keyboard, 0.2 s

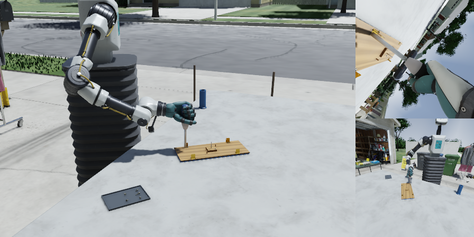R 69 533 1388, 76 10 -64, 64 9 77, 0, tips 35 63 103, 20 37 68, 6 35 69, -9 32 64, -22 32 60. Base. Camera 692, 0 35 94, 100 1 0

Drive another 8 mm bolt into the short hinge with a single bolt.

-
